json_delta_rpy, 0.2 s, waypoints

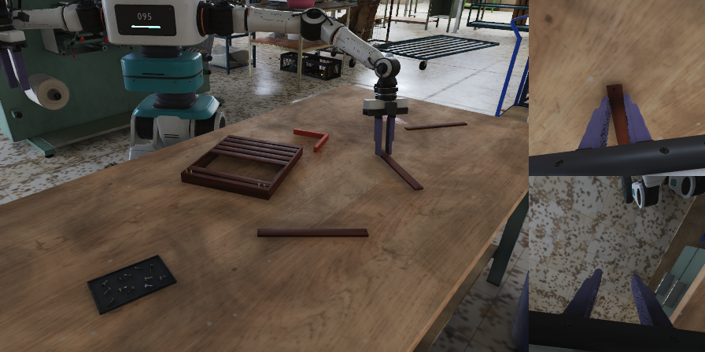R 350 -360 218, 0 0 -100, 35 94 0, 51. L 276 801 28, 20 7 -98, -31 95 0, 24. Base. Camera 1479 581 559, -87 -12 -47, -14 99 0

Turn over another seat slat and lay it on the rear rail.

{"right": {"position": {"x": -0.3, "y": -0.4, "z": 0.1}}, "left": {"position": {"x": 3.1, "y": -10.5, "z": 20.1}, "rotation": {"roll": -0.2, "pitch": -0.2, "yaw": 0.5}, "grip": 0.00}}
